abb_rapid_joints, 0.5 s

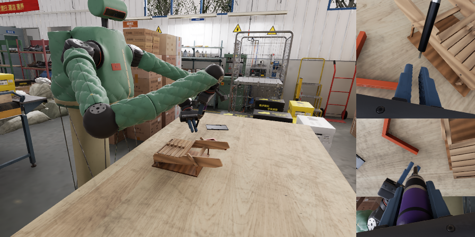R joints 61 38 -58 106 -83 97 70, 695 -85 986, -30 36 -88, -15 -93 -33, 34. L joints 62 44 -91 126 22 -45 -129, 641 -20 849, 51 -60 -61, -76 -64 0, 12. Torso joints 686. Camera 947 -1071 1248, -34 89 -29, 93 37 3
T_ROB_R: MoveAbsJ [61.2,38.2,-58.4,106.3,-82.6,96.8,69.7], vmax, fine, tool0;
T_ROB_R: g_MoveTo 33.6;
T_ROB_L: MoveAbsJ [62.1,44.4,-91.4,126.1,22.5,-44.6,-128.7], vmax, fine, tool0;
T_ROB_L: g_MoveTo 11.8;
Set_torso [685.6];

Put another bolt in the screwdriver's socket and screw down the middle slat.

T_ROB_R: MoveAbsJ [61.6,38.8,-58.1,106.8,-82.1,97.3,69.9], vmax, fine, tool0;
T_ROB_R: g_MoveTo 23.8;
T_ROB_L: MoveAbsJ [63.0,45.6,-91.9,126.5,24.2,-43.9,-129.3], vmax, fine, tool0;
T_ROB_L: g_MoveTo 8.8;
